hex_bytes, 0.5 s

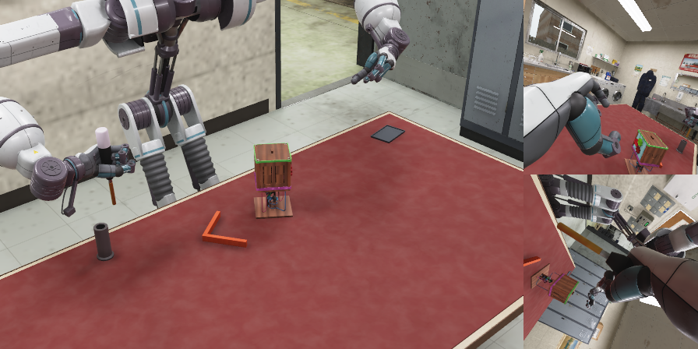R -343 890 1588, 98 5 21, -21 2 98, 0, tips 48 80 126, 30 50 82, 8 49 82. L 288 842 1964, -72 47 -51, -34 41 85, 38, tips 22 -18 143, 23 -98 145, 9 -54 92. Base. Camera 1180, -1 51 86, 100 2 0

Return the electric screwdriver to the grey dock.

9717246208927FA80AFFF8008008008008008007FA8007F478281683C6D58AF865AE8800800800800800800800800800800800800
